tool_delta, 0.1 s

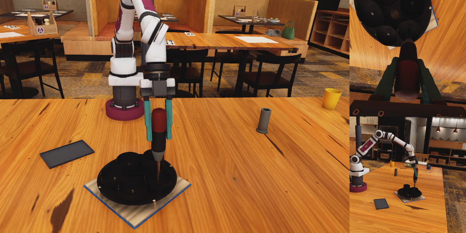R -24 332 572, 8 95 -31, 97 0 24, 37. Camera 519, 2 44 90, 100 -4 0

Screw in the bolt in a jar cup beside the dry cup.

R501500503499501500490
